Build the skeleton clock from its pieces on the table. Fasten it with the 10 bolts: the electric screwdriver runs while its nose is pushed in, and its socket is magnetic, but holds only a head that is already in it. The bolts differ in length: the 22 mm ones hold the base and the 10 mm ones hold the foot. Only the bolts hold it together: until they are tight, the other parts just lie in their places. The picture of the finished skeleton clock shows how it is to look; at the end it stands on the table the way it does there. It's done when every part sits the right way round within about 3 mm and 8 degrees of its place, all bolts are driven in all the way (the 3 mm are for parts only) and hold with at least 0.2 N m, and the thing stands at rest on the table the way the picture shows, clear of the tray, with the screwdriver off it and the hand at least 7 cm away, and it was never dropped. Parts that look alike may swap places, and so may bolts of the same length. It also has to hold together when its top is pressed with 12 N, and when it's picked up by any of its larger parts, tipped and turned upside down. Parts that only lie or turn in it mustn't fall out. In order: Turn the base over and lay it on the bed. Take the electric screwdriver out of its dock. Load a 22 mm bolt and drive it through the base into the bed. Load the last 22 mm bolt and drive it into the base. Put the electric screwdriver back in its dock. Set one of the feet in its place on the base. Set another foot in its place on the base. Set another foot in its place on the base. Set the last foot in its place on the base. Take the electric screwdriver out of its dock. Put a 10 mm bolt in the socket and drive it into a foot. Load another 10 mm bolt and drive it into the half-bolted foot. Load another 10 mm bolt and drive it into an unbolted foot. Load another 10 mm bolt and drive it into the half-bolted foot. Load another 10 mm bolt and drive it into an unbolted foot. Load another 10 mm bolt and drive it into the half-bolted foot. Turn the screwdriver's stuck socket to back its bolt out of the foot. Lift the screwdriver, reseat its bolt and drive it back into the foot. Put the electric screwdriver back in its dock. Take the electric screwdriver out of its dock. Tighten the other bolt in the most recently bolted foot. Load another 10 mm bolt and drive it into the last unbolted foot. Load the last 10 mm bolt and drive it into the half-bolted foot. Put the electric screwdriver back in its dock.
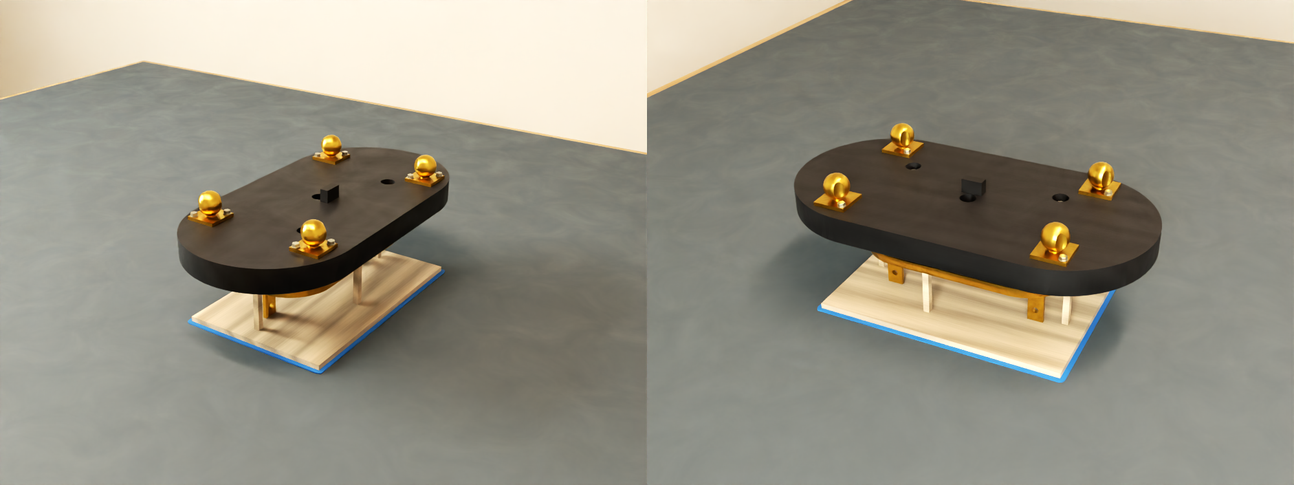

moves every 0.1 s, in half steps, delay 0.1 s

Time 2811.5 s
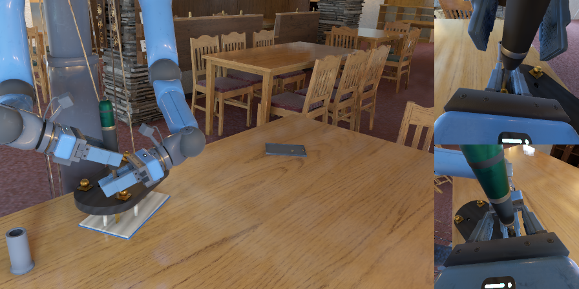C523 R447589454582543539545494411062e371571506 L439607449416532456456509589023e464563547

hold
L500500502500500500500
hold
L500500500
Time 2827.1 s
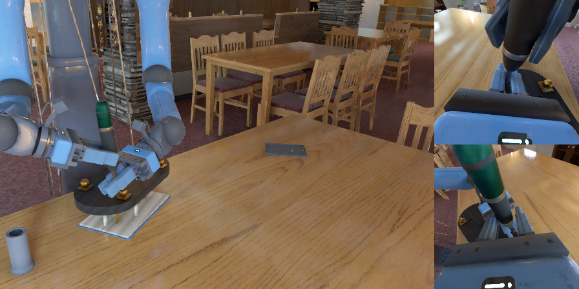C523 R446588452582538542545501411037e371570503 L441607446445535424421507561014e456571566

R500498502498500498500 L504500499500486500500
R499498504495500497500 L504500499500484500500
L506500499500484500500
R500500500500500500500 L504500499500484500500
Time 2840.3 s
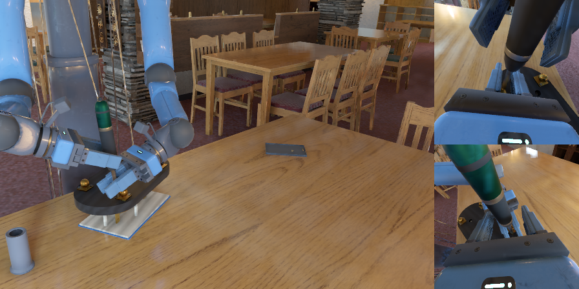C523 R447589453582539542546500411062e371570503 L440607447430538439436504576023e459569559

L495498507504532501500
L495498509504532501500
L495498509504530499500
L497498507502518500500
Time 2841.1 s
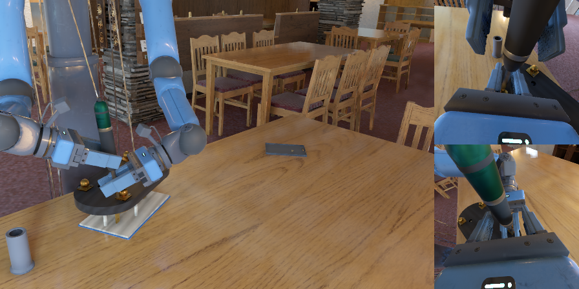C523 R447588453582539542546500411062e372570503 L439607449416539463461501592023e465560543

hold
hold
hold
hold
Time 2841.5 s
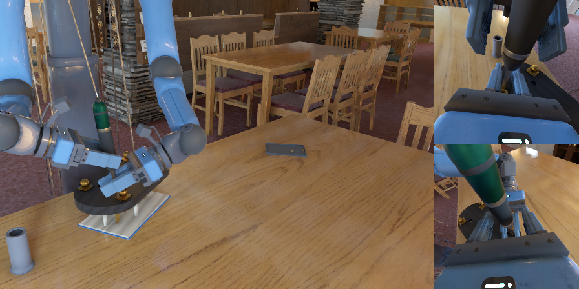C523 R447589453582539542546500411062e371570503 L439607449416539463460501592023e465560543

hold
hold
hold
hold
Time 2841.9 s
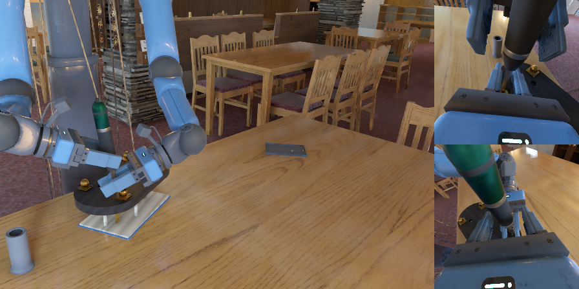C523 R447588453582539542546500411062e371570503 L439607449416539463460501592023e465560543

hold
hold
hold
hold
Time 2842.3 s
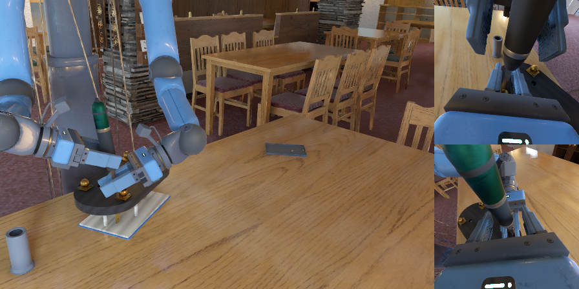C523 R447588453582539542546500411062e372570503 L439607449416539463460501592023e465560543

hold
hold
hold
hold
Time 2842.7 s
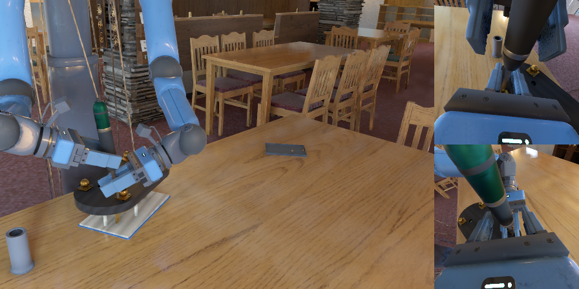C523 R447588453582539542546500411062e372570503 L439607449416539463460501592023e465560543

hold
hold
hold
hold
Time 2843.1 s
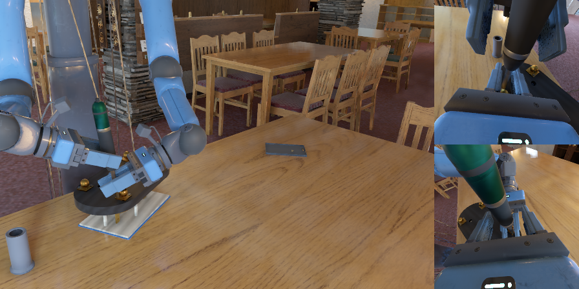C523 R447588453582539542546500411062e372570503 L439607449416539463460501592023e465560543

hold
hold
hold
hold
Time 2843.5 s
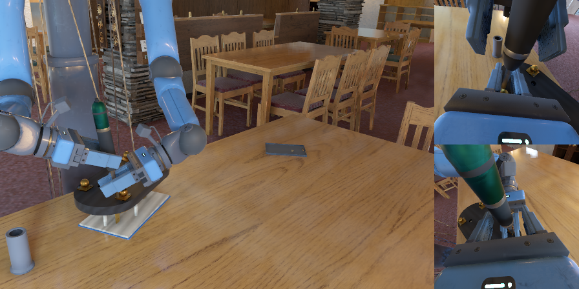C523 R447588453582539542546500411062e372570503 L439607449416539463460501592023e465560543

hold
hold
hold
R500500500500500500488 L500500500500500500503
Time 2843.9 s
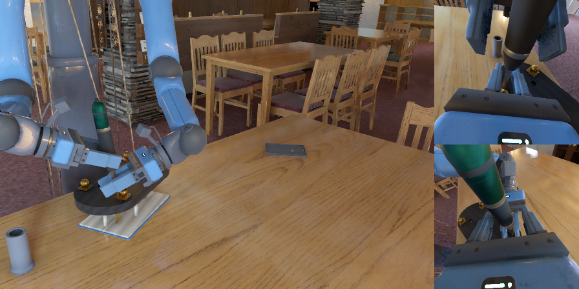C523 R447588453582539542546500411062e372570503 L439607449416539463460501592023e465560543

R498500500500500498500
R498498500497500496475
R498498502
R498500502498500498500 L500498500500500500503
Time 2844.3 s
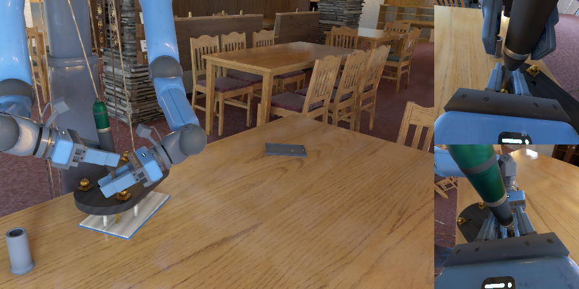C523 R447588453582539542546499411037e371570503 L439607449416539463460501592023e465560543

R498500500 L500498500500500500503
R498500500500500498500 L500500500500500500496
hold
R500500500 L500500500500500500474
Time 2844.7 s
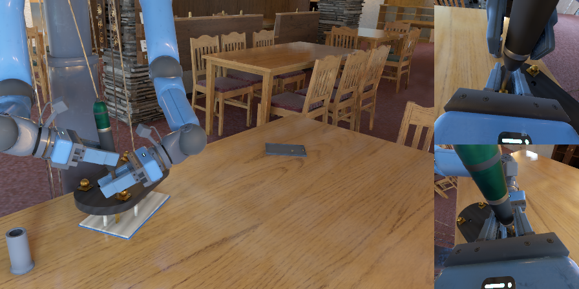C523 R446589453583538541546497411037e371571504 L439607449416539463460501592026e465560543

hold
L500498502
hold
hold
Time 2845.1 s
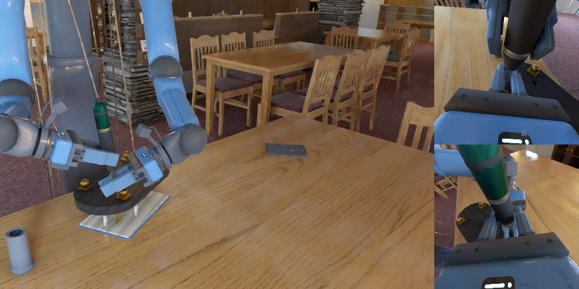C523 R446589453583538541546498411037e371571504 L439607449416539463460502592014e465560543

hold
R500498500502500502500 L500498502
R502498498507500503500 L500498500502492502500
R503498495509500503500 L502498498502486502500
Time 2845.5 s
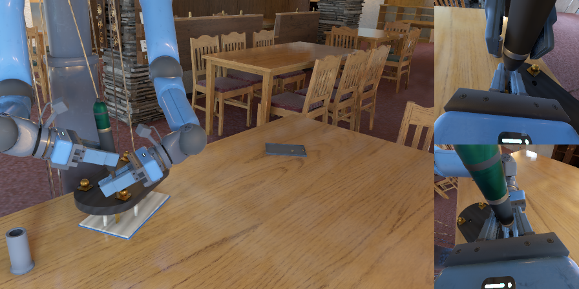C523 R446588452583538542546499411037e371570503 L439607449416540462460502592014e465560543

R502498498505500503500 L501498496500484502500
R500498498 L501498496500484502500
R500498498500500502500 L501498496500484500500
R502500498502500502500 L501498496502484500500
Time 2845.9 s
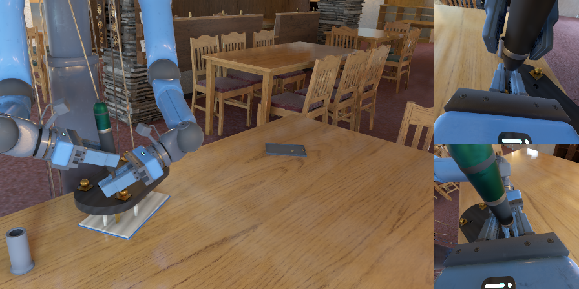C523 R447588452582538543546503411037e372570502 L439607448421539453449502586014e463564549

R504500497502500502500 L501500496500482502500
R506500497503500504500 L503500495500482502500
R503498495503500506500 L501500496500484502500
R503498495503500504500 L501500496500486500500
